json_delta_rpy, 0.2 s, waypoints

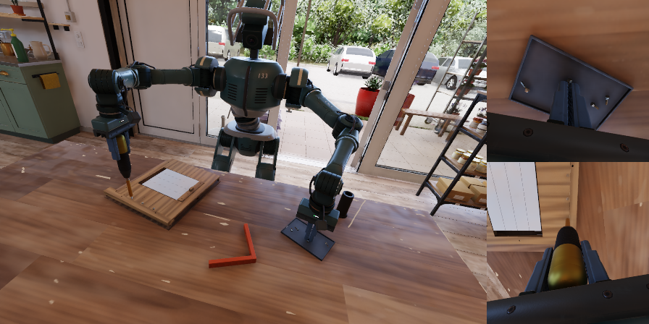R 595 -288 212, 0 -1 -100, 100 -1 0, 36. L 577 325 20, 0 -1 -100, -29 -96 1, 3. Base. Camera 1106 177 563, -85 -14 -51, -21 97 8

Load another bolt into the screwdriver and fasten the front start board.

{"right": {"position": {"x": -0.1, "y": -0.2, "z": 0.4}, "rotation": {"roll": 0.2, "pitch": -0.4, "yaw": -0.3}, "grip": 0.00}, "left": {"position": {"x": 3.4, "y": -1.1, "z": 1.0}, "rotation": {"roll": 0.0, "pitch": -0.1, "yaw": 0.0}, "grip": 0.08}, "base": {"forward": 0.0, "left": -0.1, "turn_left": 0.0}}
